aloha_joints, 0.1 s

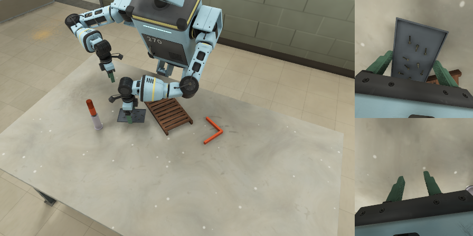R joints 85 64 -77 138 71 -87 107, 338 -240 108, 3 6 -100, 56 82 6, 46. L joints 86 9 -71 81 -120 98 -1, 509 8 72, 0 0 -100, -91 -41 0, 96. Torso joints 428. Base. Camera 1220 634 1118, -58 -28 -76, -44 90 0
[1.503, 0.156, -1.246, 1.412, -2.093, 1.702, -0.014, 0.87, 1.489, 1.112, -1.349, 2.406, 1.239, -1.510, 1.871, 0.42, 0.428, 0.000, 0.000, 0.000]

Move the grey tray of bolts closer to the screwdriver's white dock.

[1.510, 0.085, -1.272, 1.399, -2.095, 1.707, -0.020, 0.78, 1.487, 1.120, -1.347, 2.404, 1.236, -1.505, 1.864, 0.42, 0.429, 0.000, 0.000, 0.000]
